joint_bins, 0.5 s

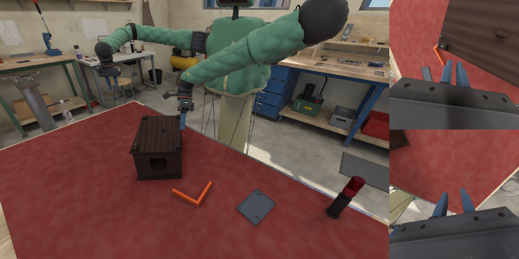R joints 108 71 -110 115 -86 84 -2, 675 -435 1041, 0 0 -100, 70 -71 0, 30. L joints 114 32 -126 128 66 -79 58, 662 127 991, 43 28 -86, -53 -69 -49, 11. Torso joints 699. Base. Camera 1141 603 1434, -63 -53 -56, -65 76 1

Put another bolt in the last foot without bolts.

128 128 128 128 128 128 128 70 110 165 129 124 117 104 33 26 129 128 128 128
